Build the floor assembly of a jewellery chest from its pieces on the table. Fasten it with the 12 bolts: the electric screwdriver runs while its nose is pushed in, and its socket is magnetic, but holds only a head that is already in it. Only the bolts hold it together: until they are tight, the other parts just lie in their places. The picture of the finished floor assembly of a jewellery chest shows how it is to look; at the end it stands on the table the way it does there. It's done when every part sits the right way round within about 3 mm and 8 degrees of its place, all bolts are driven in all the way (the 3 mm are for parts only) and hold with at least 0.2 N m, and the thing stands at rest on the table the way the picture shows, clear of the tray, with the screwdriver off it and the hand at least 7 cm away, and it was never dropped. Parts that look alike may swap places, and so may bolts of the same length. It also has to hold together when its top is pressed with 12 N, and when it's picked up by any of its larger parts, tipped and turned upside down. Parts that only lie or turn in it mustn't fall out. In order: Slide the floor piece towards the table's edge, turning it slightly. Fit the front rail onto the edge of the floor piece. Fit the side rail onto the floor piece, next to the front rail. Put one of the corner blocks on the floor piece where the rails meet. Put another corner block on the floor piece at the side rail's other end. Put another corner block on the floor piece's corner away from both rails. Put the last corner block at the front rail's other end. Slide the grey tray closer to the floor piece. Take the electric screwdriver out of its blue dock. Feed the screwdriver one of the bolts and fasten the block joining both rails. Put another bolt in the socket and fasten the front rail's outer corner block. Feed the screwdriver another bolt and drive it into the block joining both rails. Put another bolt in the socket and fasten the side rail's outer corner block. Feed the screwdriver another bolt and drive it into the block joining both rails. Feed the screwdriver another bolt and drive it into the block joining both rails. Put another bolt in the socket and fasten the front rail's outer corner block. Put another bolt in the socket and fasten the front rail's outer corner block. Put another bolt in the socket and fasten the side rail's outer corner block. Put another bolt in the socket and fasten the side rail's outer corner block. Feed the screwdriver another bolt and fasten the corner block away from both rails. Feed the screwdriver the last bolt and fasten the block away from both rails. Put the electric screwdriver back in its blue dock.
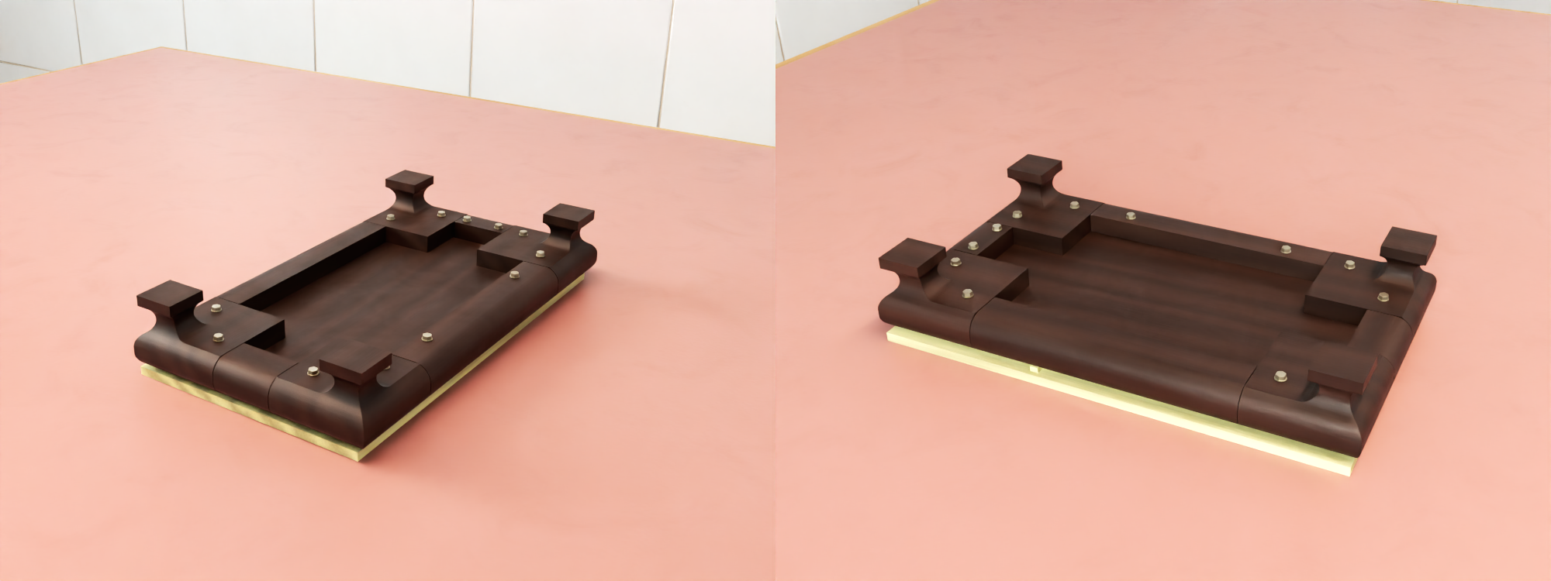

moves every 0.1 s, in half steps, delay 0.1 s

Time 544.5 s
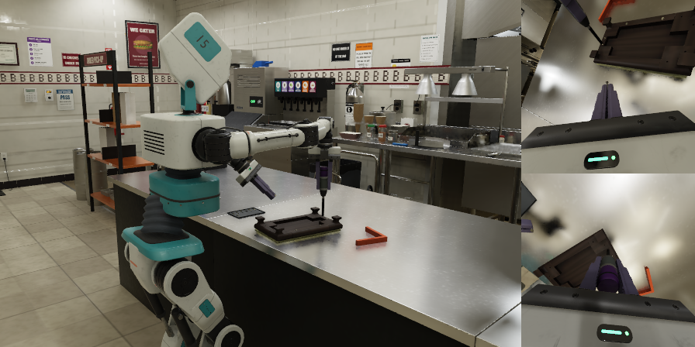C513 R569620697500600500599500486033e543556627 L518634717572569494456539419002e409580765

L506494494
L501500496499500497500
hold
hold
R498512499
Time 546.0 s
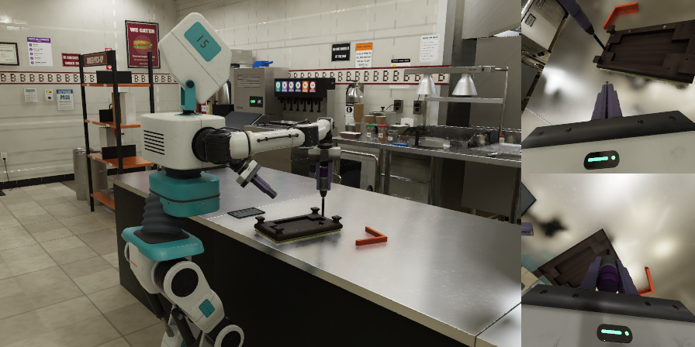C513 R569621697500600500599500486033e543556627 L519633716575565494458540418002e408583765

hold
hold
hold
R500512500
hold
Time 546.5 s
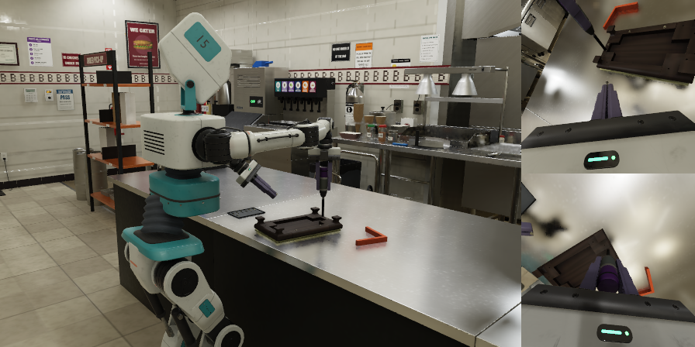C513 R569621697500600500599500486033e543556627 L519633716575565494458540418002e408583765

hold
R500512500
hold
hold
hold
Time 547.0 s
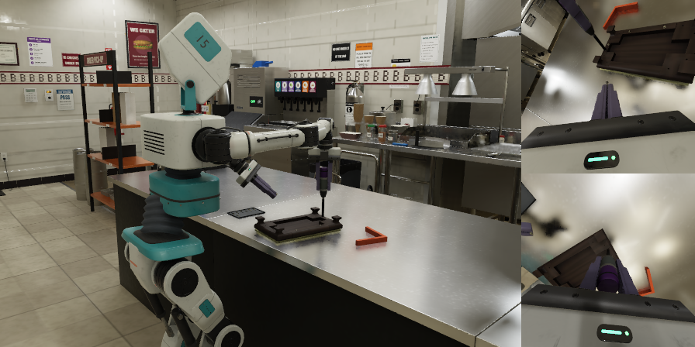C513 R569621697500600500599500486033e543556627 L519633715575565494458540418002e408583765

hold
R498512499
hold
R500512500
R500512500
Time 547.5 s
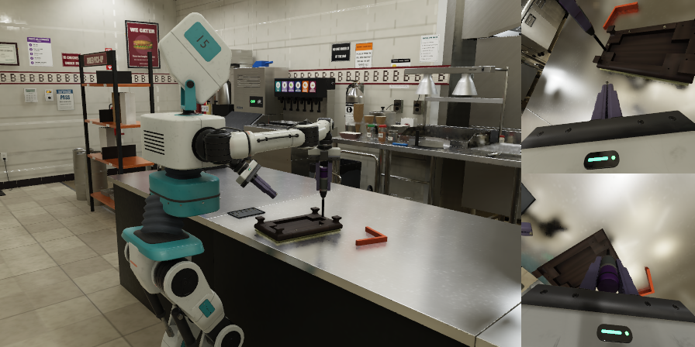C513 R569621697500600500599500486033e543556627 L519633715575565494458540418002e408583765

hold
hold
R500512500
hold
hold
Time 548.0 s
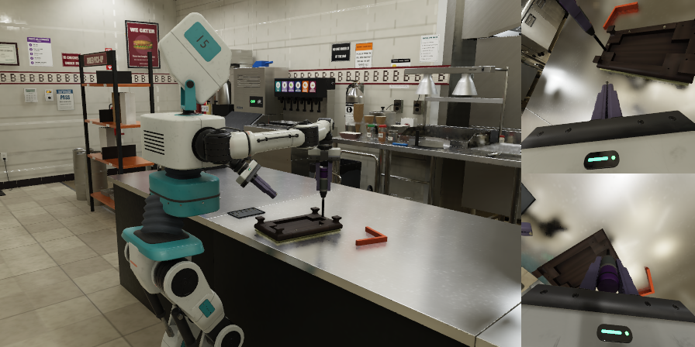C513 R569622697500600500599500486033e543556627 L519633716575565494458540418002e408583765

hold
R500512500
hold
hold
hold
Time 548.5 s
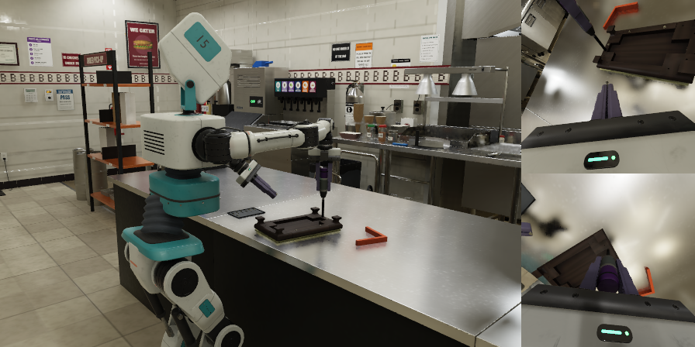C513 R569622697500600500599500486033e543556627 L519633716575565494458540418002e408583765

hold
hold
hold
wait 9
R499508502500498500500
R497504501
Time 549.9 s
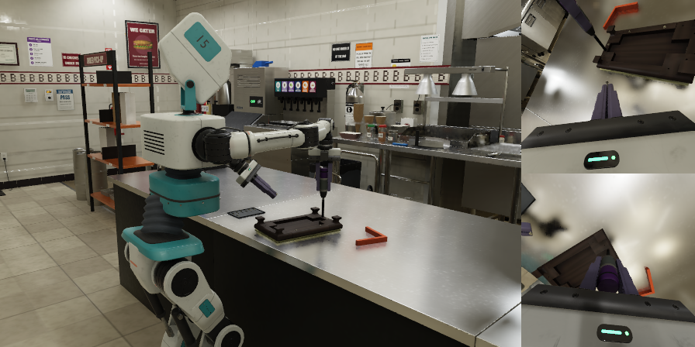C513 R569622697500600500599500486033e543556627 L519633716575565494458540418002e408583765

R497498501502498501500
R498492499502498501500
R500486500
R497472501501498503500
R494460500504496501500
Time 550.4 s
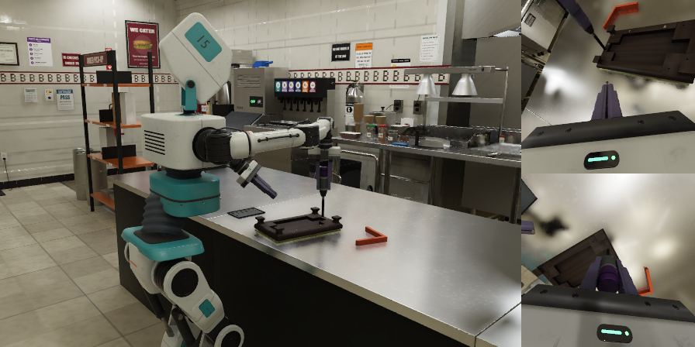C513 R569620697500600501599500488033e543556627 L520633716575566494458540418002e408583765

R488464498510492501500
R479468495515488505500
R465474492524480511500
R452480492532472511500
R446488492536470513500
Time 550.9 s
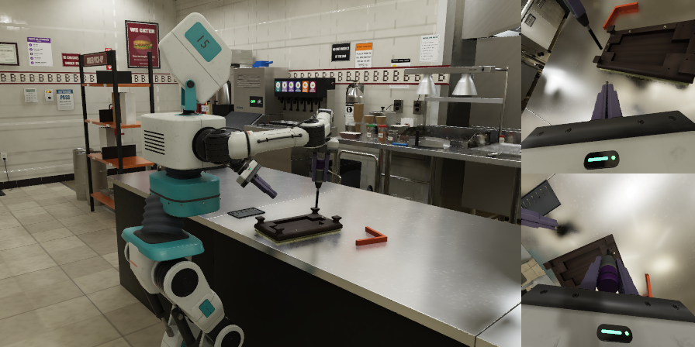C513 R562611696494599516600506502033e547553616 L520633716575565494458540418002e408583765

R441488492539468516500
R439488491539466516500
R441486488540466514500
R441486488538468513500
R444488491536470513500
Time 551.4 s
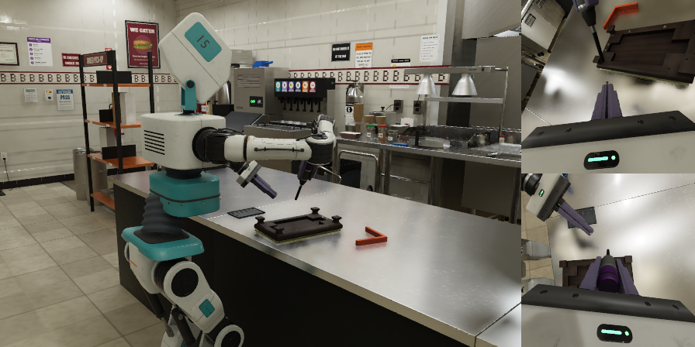C513 R547608694473585545593511535033e550563593 L520633716575565494458540418002e408583765

R451494495530474511500
R462500499522480510500
R473506503513488507500
R481508506508494503500
hold
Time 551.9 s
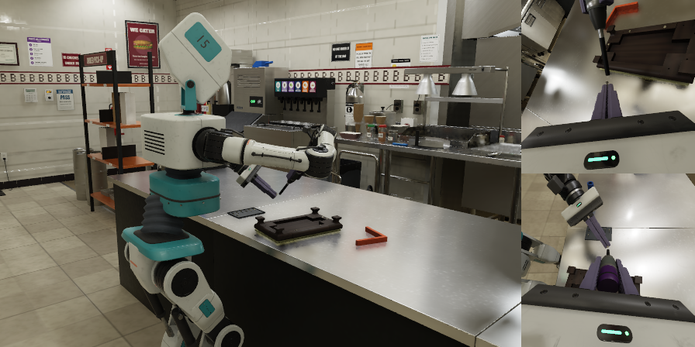C513 R536608693458572556584508554033e549571583 L520633716575566494458540418002e408583765

R497500501
hold
hold
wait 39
R497496503495510509500
R493494508487524519500
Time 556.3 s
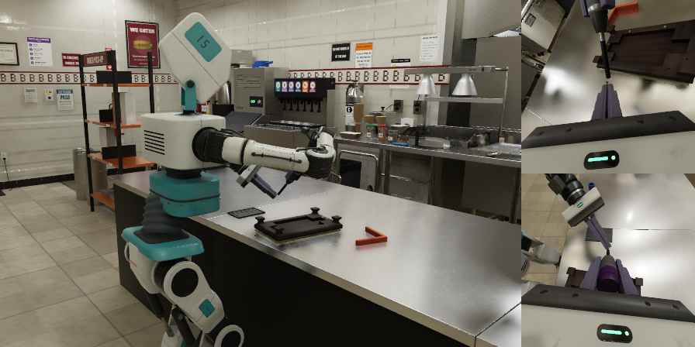C513 R535608694457571556584509553033e549572583 L520633716575565494458540418002e408583765

R493496508479536529500
R494498506473544535500
R497500503472546537500
R499500502472548537500
R500500500472550539500e501484498
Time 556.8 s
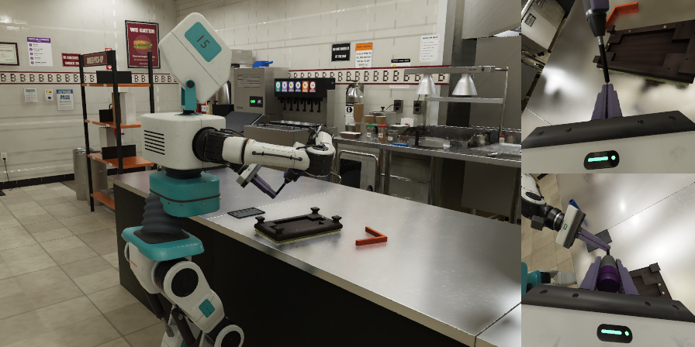C513 R533608696457571556589543514033e549570585 L520633716575565494458540418002e408583765

R498500499472548539500
R500498500472546537500
R499500502474544533500 L498500499
R499498502477540530500
R497500501480534527500
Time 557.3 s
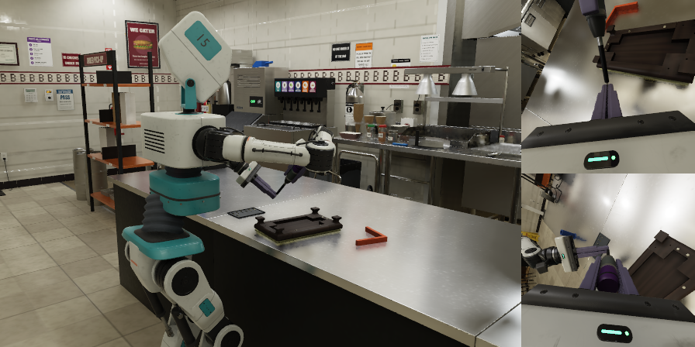C513 R533608696458571556564567464033e549567584 L519633716575566494458540418002e408582765

R499500502494512511500
R499502502511484487500
R499500502520466473500 L501498498500500500500
R499500502524460468500
R500500500525458466500
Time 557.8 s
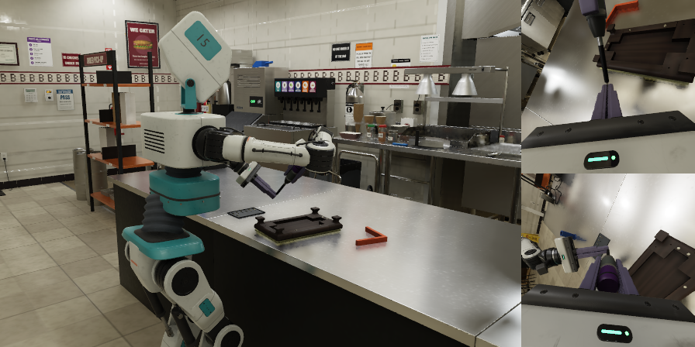C513 R533608696458571556570565471033e549568584 L519633716575566494459540418002e408582765

R498502499525458466500
R498500499526456467500
R498500499526456467500
R499500502524458468500
R499500502524458468500
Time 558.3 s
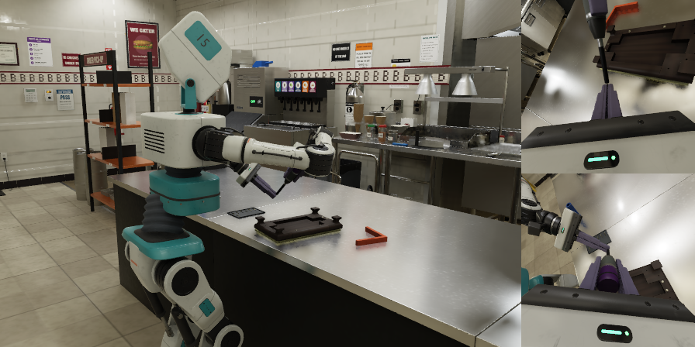C513 R533609696458571556590540517033e549570585 L519633716575566494458540418002e408582765

R500500500524458468500
R500500500524460468500
R498500499523462470500e500502500
R497500501523464472500
R500500500516476480500
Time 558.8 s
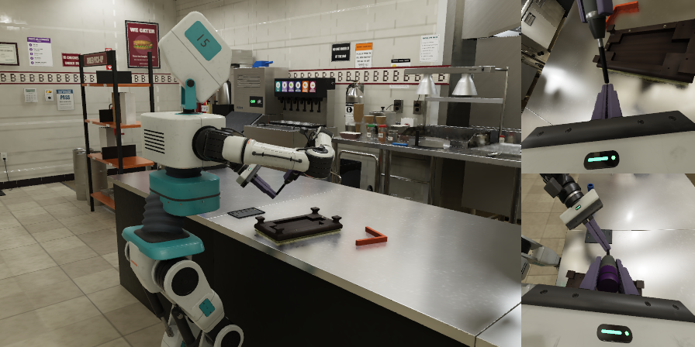C513 R533609696457571556583505556033e549572585 L519633716575566494458540418002e408582765

R500500500
R500500500501498498500
hold
hold
hold
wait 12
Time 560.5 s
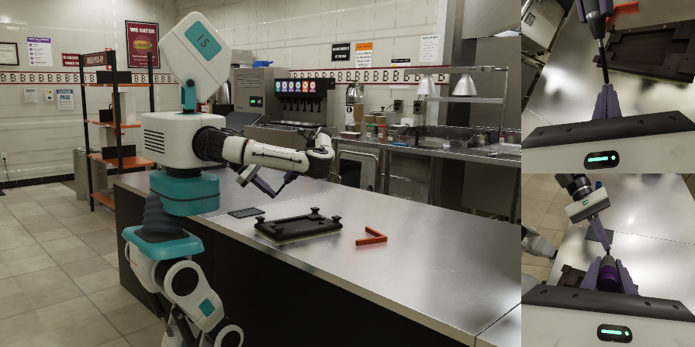C513 R533609696457571556578498562033e549573585 L519633716575566494458540418000e408582765

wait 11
L500500500500500500516
hold
hold
L500500500
hold
hold
hold
L497500501
L495498502
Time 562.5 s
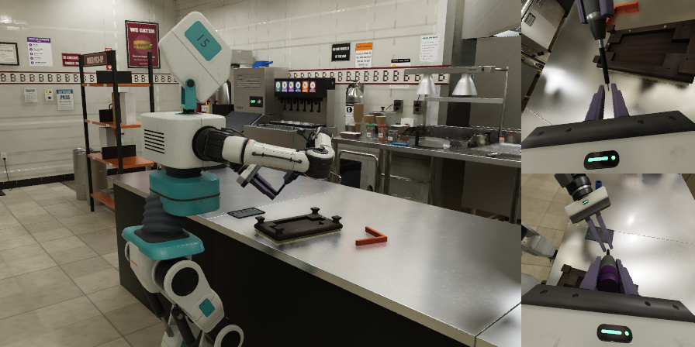C513 R533609696458571556578498562033e549573585 L520633716575566494458540418016e409582765

R501494496 L490498503500498500500
R506490494 L487496506500496500500
R515488488496504501500 L489492513496490501500
R522490485490510499500 L493488519492480504500
R534492480482518496500 L498484523487470506500
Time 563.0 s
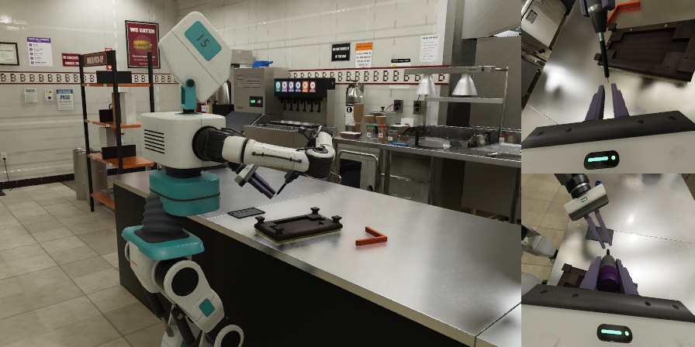C513 R535608695458572556579499561033e549572585 L517632717575566496462539416016e406582765

R546496478477524494500 L503482527485460507500
R555498477471530492500 L506480532483454507500
R560500474467534492500 L507480534483450507500
R561500471465536492500 L500484536480448508500e542500494
R561502471465536492500e503462529 L494488534480450508496
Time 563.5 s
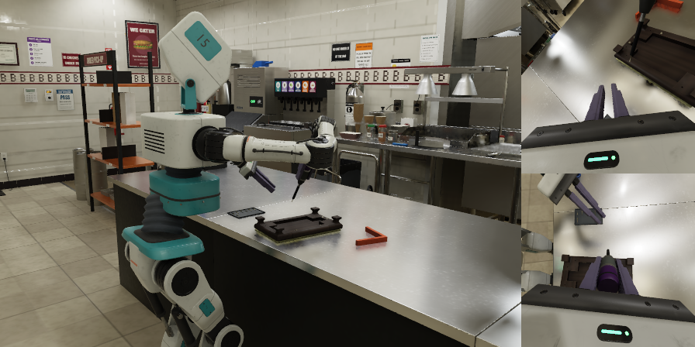C513 R548607689475586544592506540033e550564587 L518627725569571513494524403016e413584764

R561500471465536490500 L487494531482450509500e532502492
R559498470465534490500e501464540 L478500526482450509500
R558502467465534492500 L469510521482450509506
R553498470467534491500 L467512516482450509500
R543508473471528492500 L463522508480450508500
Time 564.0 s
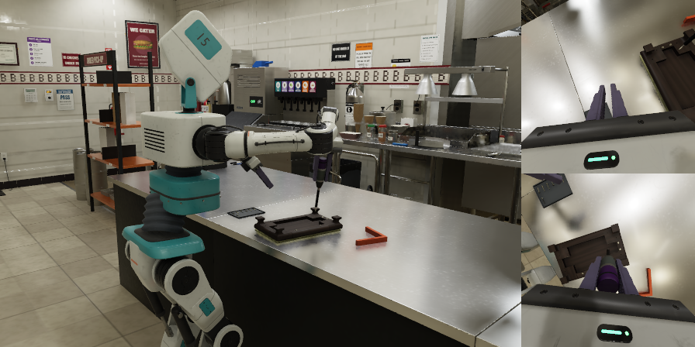C513 R565607680493598518600506505033e550555597 L513626733553580529540507408012e421584761

R534512480479520495500 L465522504480450508500
R521514488487514495500 L465524498482450509500e525508494
R508514494e497502509 L465522496482450509500e527488501
R503510499498502499500 L463522496482450509500e520478503
L463522491480450508500e515474501
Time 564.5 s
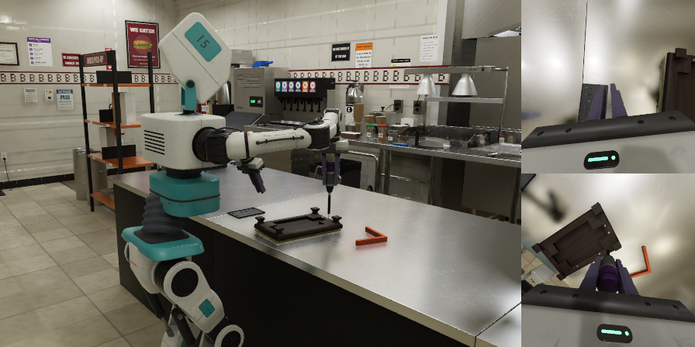C513 R572611675500600501599500486033e549553604 L503633734531589533577497437012e427586759

L463524489480450508500e512474502
L465526490480450508500e509476503
L466524488480450508500e505482504
L467522486480450508500
L469524485480450508500e496508499
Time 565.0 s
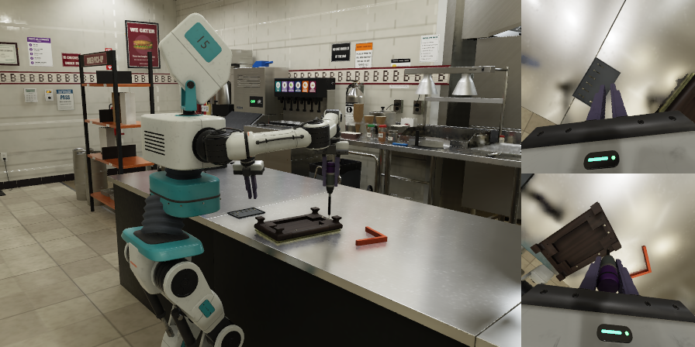C513 R572612675500600501599501486033e549553605 L493639731509596526598496481012e429580760

L470524483480450510500e493498502
L468524482480450508500
L468524482480450508500
L468526482480452508500
L472524484480452508500e473516505
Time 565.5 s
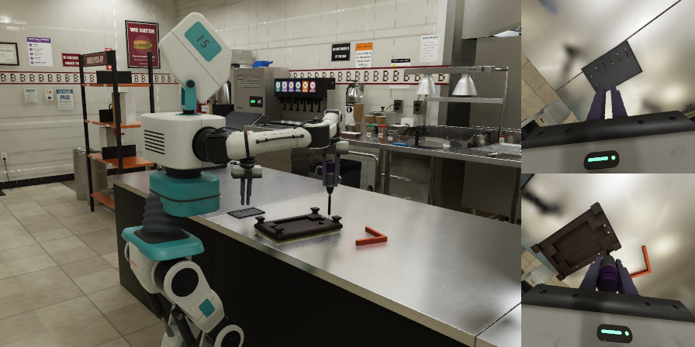C513 R572612675499600501599501486033e549553605 L485646726493600507596504529012e426583761

L476526485485460507500
L481526489488470504500
L490524492493480502500
L494522498497488501500
L499514497497496501500
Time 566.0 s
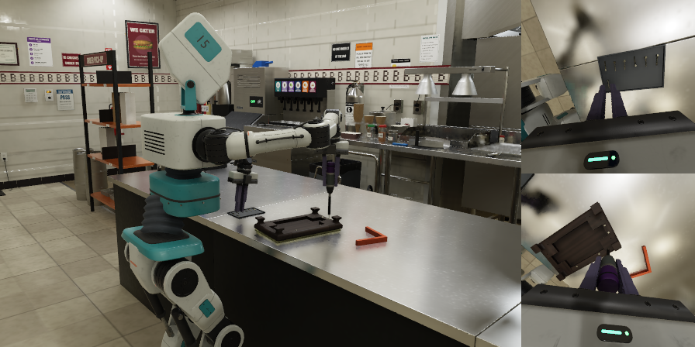C513 R572612676499600501599501486033e549553605 L479653723488599491580514558012e420587761

hold
hold
hold
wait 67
R498504499 L500504500500502500500
R498510499 L498506499500504500500
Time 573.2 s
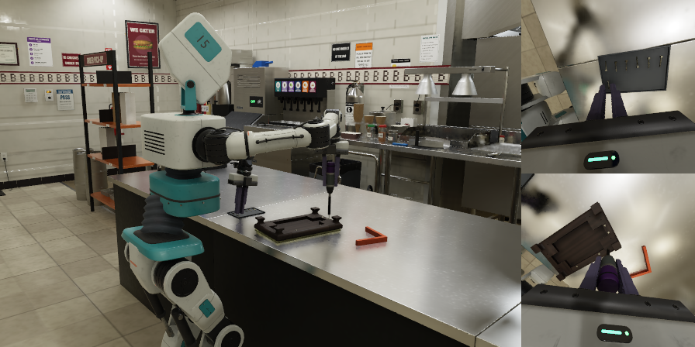C513 R572612675499600501599501486033e549553605 L479654722488599490579516559012e419588761

R501512498 L498508499500504500500
R501512498 L500508500
R498510499 L500508500500502500500
R498508499 L500508500
R498506499 L500508500
